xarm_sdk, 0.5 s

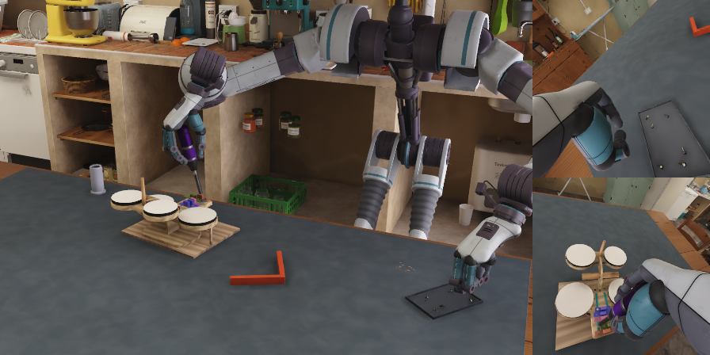R 647 -429 972, -9 20 -98, 69 -69 -21, 25, tips 23 34 153, 34 80 154, 9 80 154. L 781 362 830, 0 0 -100, -91 42 0, 0, tips 24 -44 134, 27 -72 136, 9 -54 93. Base. Camera 2017 472 1547, -84 -41 -37, -44 90 0
right.set_servo_cartesian([647.2, -429.4, 972.4, -167.9, -4.2, 44.0])
right.set_gripper_position(181)
right.move_thumb(22.7, 34.3, 153.1)
right.move_index(33.7, 80.2, 154.4)
right.move_middle(9.3, 79.8, 153.7)
left.set_servo_cartesian([781.2, 361.7, 830.0, -180.0, -0.1, -115.1])
left.set_gripper_position(0)
left.move_thumb(24.5, -44.2, 133.8)
left.move_index(26.8, -72.2, 135.7)
left.move_middle(8.6, -54.3, 92.6)
base.move(0.0, 0.0, 0.0)

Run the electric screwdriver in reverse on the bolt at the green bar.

right.set_servo_cartesian([643.9, -429.6, 961.3, -168.0, -4.3, 44.0])
right.set_gripper_position(74)
right.move_thumb(24.6, 58.3, 146.1)
right.move_index(31.4, 67.1, 150.3)
right.move_middle(9.1, 70.2, 149.6)
left.set_servo_cartesian([780.8, 362.1, 830.2, -179.9, -0.1, -115.1])
left.move_thumb(24.4, -44.3, 133.8)
left.move_middle(8.5, -54.4, 92.6)
base.move(-0.2, 0.0, 0.0)
